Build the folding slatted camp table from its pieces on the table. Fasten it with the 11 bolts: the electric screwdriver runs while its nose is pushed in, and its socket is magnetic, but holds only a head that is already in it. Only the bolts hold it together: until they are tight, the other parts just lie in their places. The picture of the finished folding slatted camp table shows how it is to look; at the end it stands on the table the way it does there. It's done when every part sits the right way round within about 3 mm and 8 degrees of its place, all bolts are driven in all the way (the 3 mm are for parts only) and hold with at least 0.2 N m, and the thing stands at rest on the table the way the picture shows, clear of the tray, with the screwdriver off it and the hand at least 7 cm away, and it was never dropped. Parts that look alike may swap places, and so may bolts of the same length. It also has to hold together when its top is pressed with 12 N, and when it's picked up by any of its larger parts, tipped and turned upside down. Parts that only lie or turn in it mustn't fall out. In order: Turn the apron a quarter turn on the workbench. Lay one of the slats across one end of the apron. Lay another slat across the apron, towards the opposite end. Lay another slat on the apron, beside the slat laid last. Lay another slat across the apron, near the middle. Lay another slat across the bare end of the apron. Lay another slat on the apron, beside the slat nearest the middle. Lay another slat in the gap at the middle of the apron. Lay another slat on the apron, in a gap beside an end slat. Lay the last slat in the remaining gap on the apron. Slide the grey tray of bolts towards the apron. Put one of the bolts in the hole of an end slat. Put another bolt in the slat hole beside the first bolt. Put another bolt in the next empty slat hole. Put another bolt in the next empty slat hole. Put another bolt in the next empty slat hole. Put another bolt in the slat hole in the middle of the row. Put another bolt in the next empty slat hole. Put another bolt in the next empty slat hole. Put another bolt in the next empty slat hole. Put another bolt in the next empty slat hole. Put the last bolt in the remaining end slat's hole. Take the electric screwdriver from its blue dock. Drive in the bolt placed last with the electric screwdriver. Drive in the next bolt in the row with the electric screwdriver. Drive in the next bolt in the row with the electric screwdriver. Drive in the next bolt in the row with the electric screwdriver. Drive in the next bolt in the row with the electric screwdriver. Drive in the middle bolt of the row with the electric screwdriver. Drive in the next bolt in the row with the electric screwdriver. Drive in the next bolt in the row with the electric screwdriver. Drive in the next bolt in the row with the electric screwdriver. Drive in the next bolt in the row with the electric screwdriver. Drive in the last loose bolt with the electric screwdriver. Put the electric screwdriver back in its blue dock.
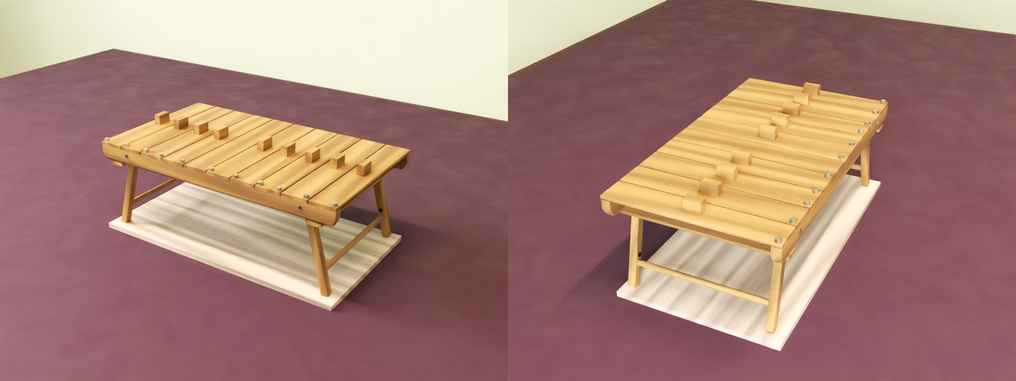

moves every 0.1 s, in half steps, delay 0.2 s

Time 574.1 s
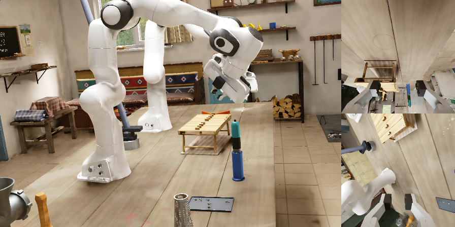C513 R538571620452577542550563441022e456487627 L585608773485591461593500464060e501487804

R478514415479544525500
R478520417481544525500
R478532417481542525500
R478540417481540525500
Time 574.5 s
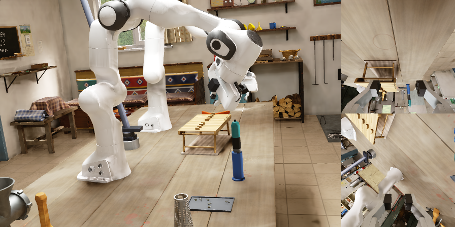C513 R534573602454576546515557420022e457488622 L585608773485591461593500464060e501487804

R479548421482540522500
R480558425484538522500
R483566430484534522500
R484574436484532522500
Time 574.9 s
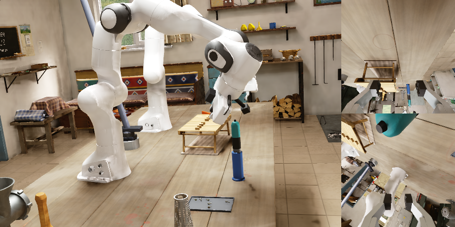C513 R529582585455575550480546413022e461491616 L585608773485591461593500464060e501487804

R487580437486530519500
R485584442488528519500
R486588446487528517500
R485586448487528517500
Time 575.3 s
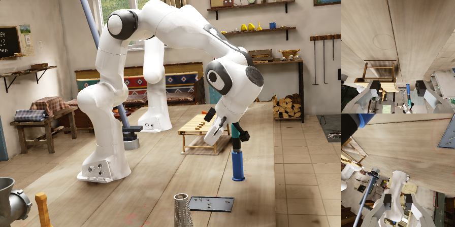C513 R526595573456573552456533416022e469497609 L585608773485591461593500464060e501487804

R484586446487526517500
R486586446487526517500
R484588446488526519500
R485584450487524517500
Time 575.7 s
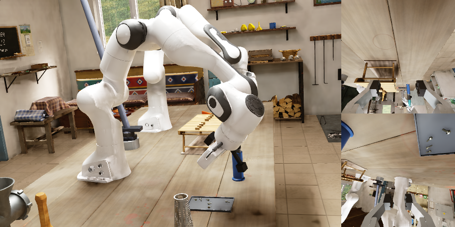C513 R524614561457572554436519425022e477507601 L585608773485591461593500464060e501487804

R486576454489522515500
R491558467492516510500
R494544483495508505500
R501524496498502500500
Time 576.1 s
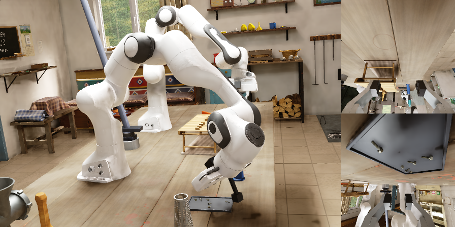C513 R520633549457571557421502438022e483519594 L585608773485591461593500464060e501487804

R500510500500500500500
R500500500
hold
hold
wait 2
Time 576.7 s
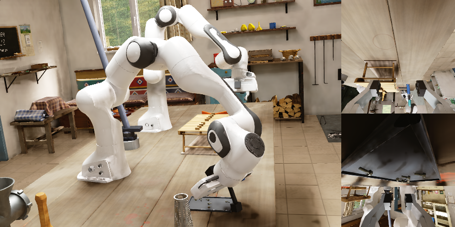C513 R520637548458571557420500440022e485524591 L585608773485591461593500464060e501487804

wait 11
R500500500500500500489
R497504505
R494508510500502500500
R489516515
R489520515500502500500
R492522512
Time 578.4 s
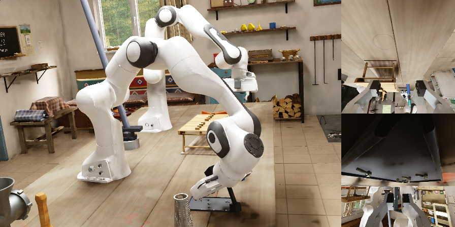C513 R519638549458570557420500440011e485524592 L585608773485591461593500464060e501487804

R497518505e509508504
R498512502
R500506500
R500504500
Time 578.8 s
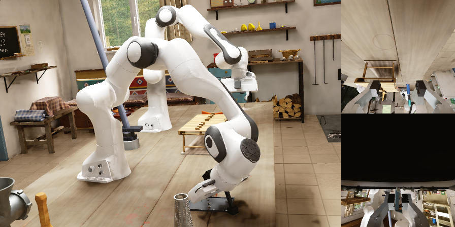C513 R518642552458570557419500441011e486524592 L585608773485591461593500464060e501487804

R500504500
R500506502
R500506500
hold
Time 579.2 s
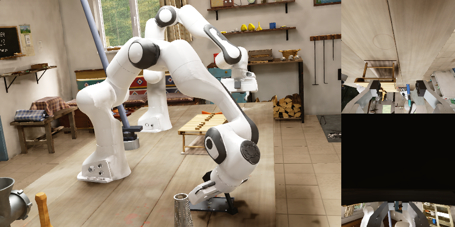C513 R518643552458570557419500441011e486525592 L585608773485591461593500464060e501487804

R500502500500500500489
hold
hold
hold
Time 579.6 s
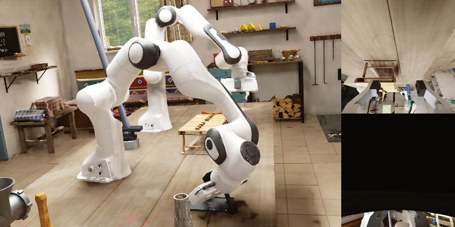C513 R518644552458570557419500441011e487525592 L585608773485591461593500464060e501487804

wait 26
R500496502
R500484502
R504458507501496496500
R506434517504490491500
R511418530506484489500
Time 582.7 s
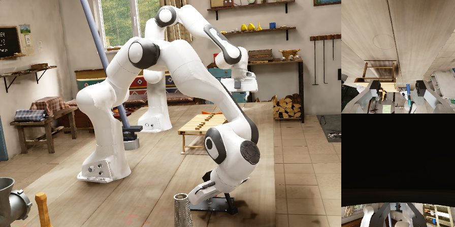C513 R518642552458570558419500441006e486524592 L585608773485591461593500464060e501487804

R513414542509478486500
R512410548511474483500
R512408548512472481500
R513408550512472481500
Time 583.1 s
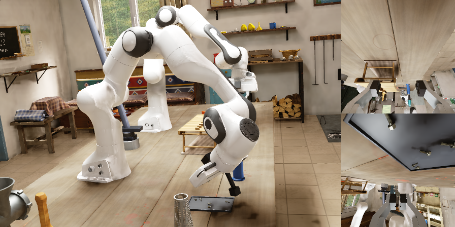C513 R519629557458572556425507435006e481513598 L585608773485591461593500464060e502487804

R515410552513474483500
R515410550513474483500
R515410550513472483500
R515412552512470481500
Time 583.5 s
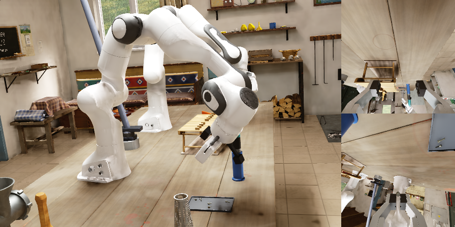C513 R522608569457573553444525421006e472500606 L585608773485591461593500464060e502487804

R516418556514470481500
R517424562514468481500
R516432566516464480500
R519440570518460478500
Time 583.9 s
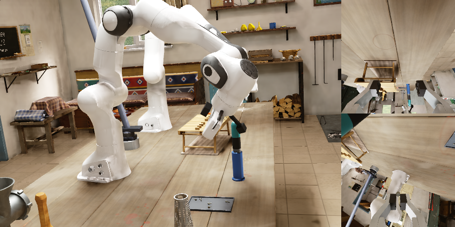C513 R525591578457574551463537415006e463492614 L585608773485591461593500464060e502487804

R520448573519458475500
R523456577519458475500
R523466579519456475500
R523478579520456477500
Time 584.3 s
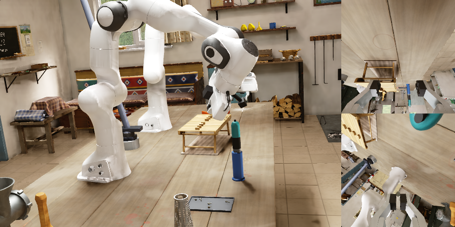C513 R529577594455576547499553415006e457488620 L585608773485591461593500464060e502487804

R523486579521454475500
R524494581521454475500
R524496583522454477500
R522500585520452477500
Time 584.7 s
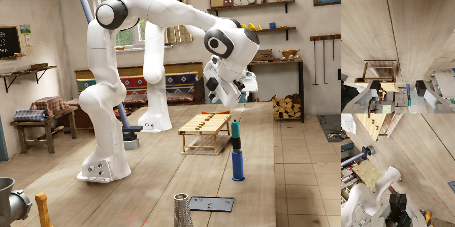C513 R534571611454577543536561430006e454486625 L585608773485591461593500464060e501487804

R522502583522452477500
R522500583522452479500
R522500583522452479500
R524502585522452479500
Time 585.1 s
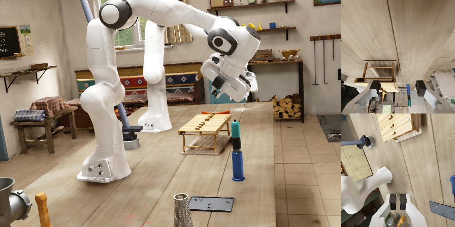C513 R538571629452579539568561459006e454486629 L585608773485591461593500464060e501487804

R524506583522452481500
R524514583522452481500
R522520583522452481500
R522526581521454483500
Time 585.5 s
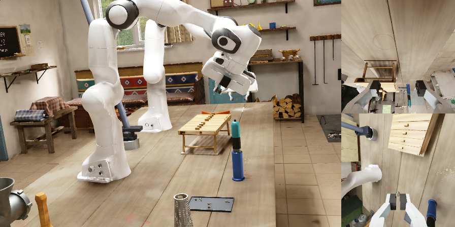C513 R543571646451580534584553496006e458487632 L585608773485591461593500464060e501487804

R521534579521454485500
R521540577521454485500
R520548575521456485500
R520554573521458485500
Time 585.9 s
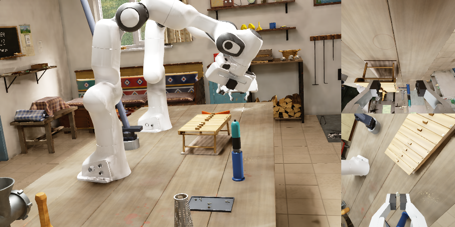C513 R548577663449581529585540535006e464490634 L585608773485591461593500464060e501487804

R519562572522460487500
R519566570520460488500
R517570568518460488500
R519568568518460488500
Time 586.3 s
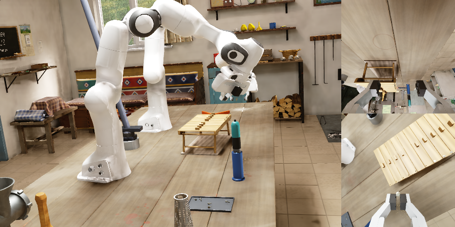C513 R552586677449582526573526563006e474495637 L585608773485591461593500464060e501487804

R520568565518462490500
R513568559517466492500
R504566548515474493500
R495554534509484494500
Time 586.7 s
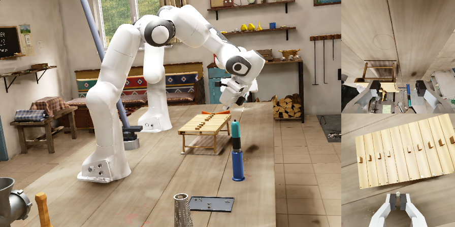C513 R556602693447582522549509587006e485505640 L585608773485591461593500464060e501487804

R487538517503492495500
R489520506502498498500
hold
hold
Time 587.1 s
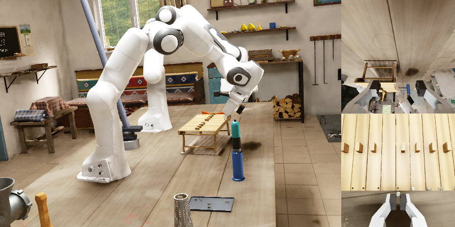C513 R556613701447582520537501593006e490511642 L585608773485591461593500464060e501487804

hold
hold
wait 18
R500502500502502502500
R500504500503502503500
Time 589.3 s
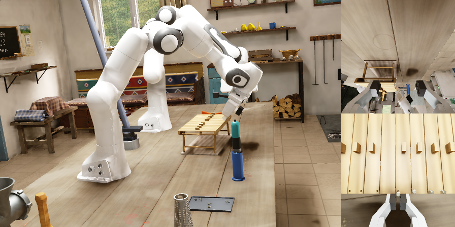C513 R555614701448583520536500593006e490510642 L585608773485591461593500464060e501487804

R500506500
R500506500
R500506500
R500508500
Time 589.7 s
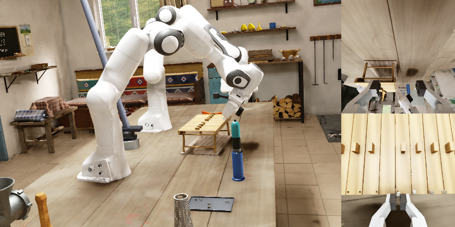C513 R555615701446582522537499593006e491511642 L585608773485591461593500464060e501487804

R500506500
R500506500
R500504500
R500506500
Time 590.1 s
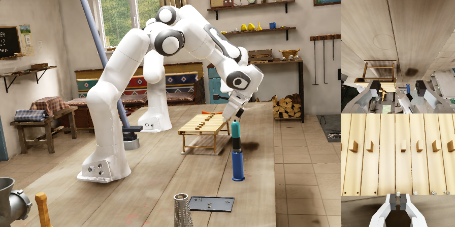C513 R555616701446582522537499593006e491512642 L585608773485591461593500464060e501487804

hold
hold
hold
hold
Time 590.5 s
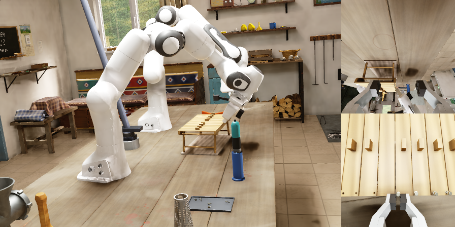C513 R555617701447582522537499593006e492512642 L585608773485591461593500464060e501487804

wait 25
R500500500500500500514
R500500500500500500505
hold
hold
R502494500
R507484496
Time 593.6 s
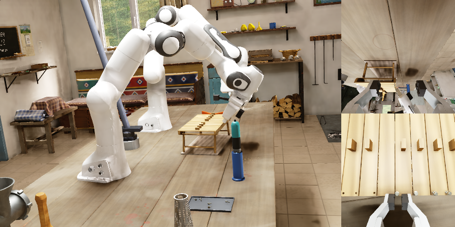C513 R555617701447582522537499593011e492512642 L585608773485591461593500464060e501487804

R511464496500500500511
R515438493
R513418493500502500500
R506416489498506500500
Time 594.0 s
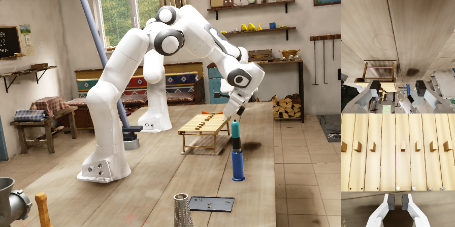C513 R556612701446582522537500593020e491512642 L585608773485591461593500464060e501487804

R496430482492514500500
R490456465484530501500
R485480448478544503500
R482494434474552502500
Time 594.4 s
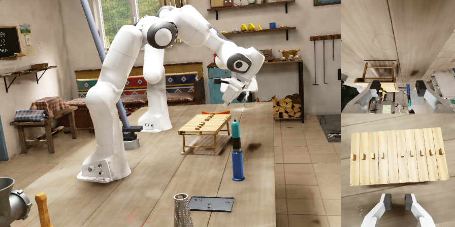C513 R557597698448583522542502591022e485505640 L585608773485591461593500464060e502487804

R481496432474556502500
R481500428474560502500
R482500426476562503500
R481498430478560503500
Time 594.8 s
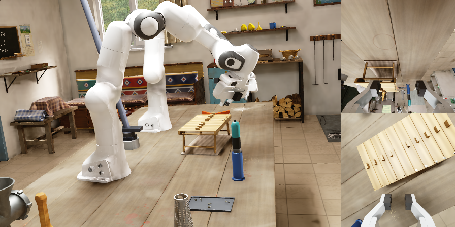C513 R554595686456586525571517568022e475496638 L585608773485591461593500464060e502487804

R483500430478560503500
R481500428480562504500
R481500428482562504500
R481500428485562505500
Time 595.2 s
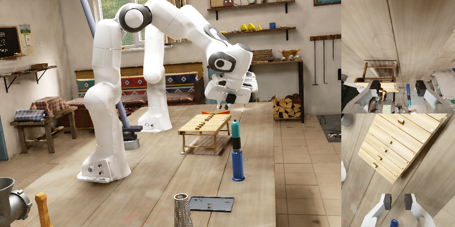C513 R550595669468590528594528520022e464490636 L585608773485591461593500464060e502487804

R481500430487562505500
R482500428487564507500
R482500428489564506500
R482500428491564506500
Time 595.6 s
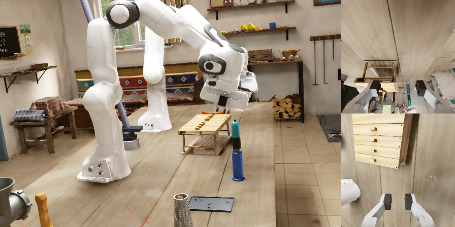C513 R546595656477592531592531477022e455486635 L585608773485591461593500464060e502487804

R481500428493564508500
R481500430495562507500
R482500428498564509500
R481500430498564509500
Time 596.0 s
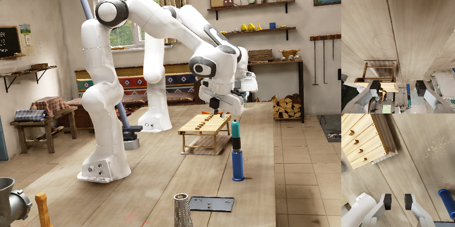C513 R542595639489593534565532431022e447484634 L585608773485591461593500464060e502487804

R481500428500564508500
R481500428502564508500
R482500428504564509500
R482500428506564511500
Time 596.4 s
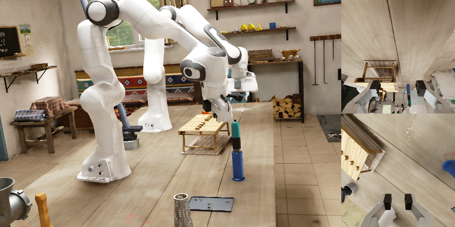C513 R538595624501593536523535409022e442483633 L585608773485591461593500464060e501487804

R482500428508562510500
R482500428510562510500
R483500430512562510500
R481504428513562512500
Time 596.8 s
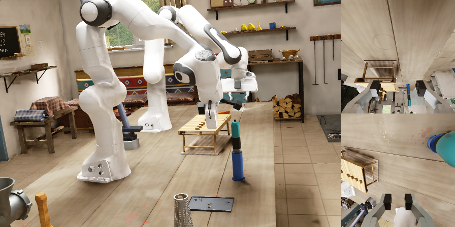C513 R534595609511592538477540411022e439482631 L585608773485591461593500464060e501487804

R481508428515562513500
R481512428517562513500
R481516430519560512500
R483522432519560512500
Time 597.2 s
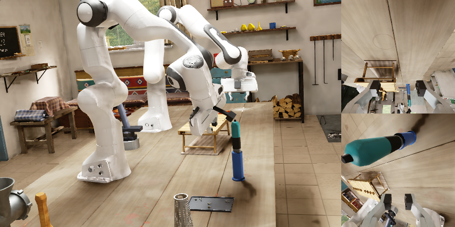C513 R530596594521589540437544436022e439482628 L585608773485591461593500464060e501487804

R483530432521558512500
R483536432523556511500
R481542430523556511500
R481548432525554511500
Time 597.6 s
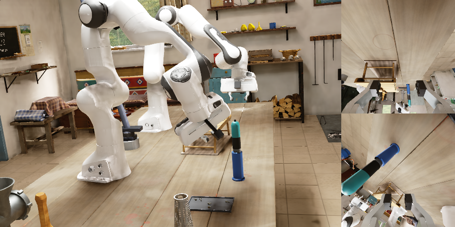C513 R527600581530586542415544472022e443484623 L585608773485591461593500464060e501487804

R482552434525552513500
R482556436527550513500
R485558438527548513500
R483562438527546513500
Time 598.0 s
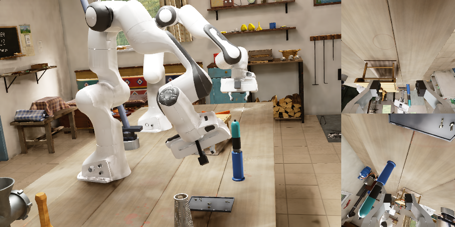C513 R523610566540581543408536516022e451488614 L585608773485591461593500464060e501487804

R485562438529546512500
R484562436531546512500
R485560442529544510500
R487552450526538509500
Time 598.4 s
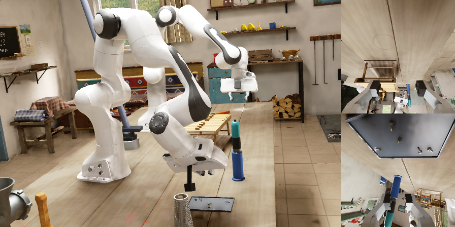C513 R520624552548575545420518557022e460496602 L585608773485591461593500464060e501487804

R488544462520528508500
R491534479511514504500
R498524492504506501500
hold
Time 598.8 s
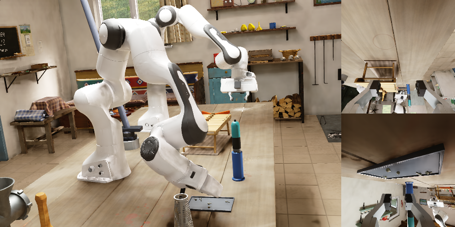C513 R517635542554571545435500576022e466505591 L585608773485591461593500464060e501487804

hold
hold
hold
hold
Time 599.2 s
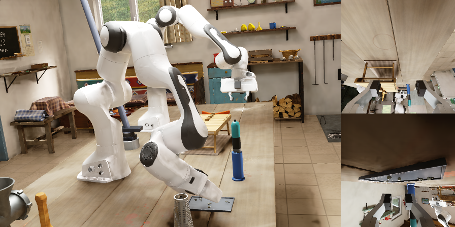C513 R517637541555570545437500577022e467508589 L585608773485591461593500464060e501487804

hold
hold
hold
hold
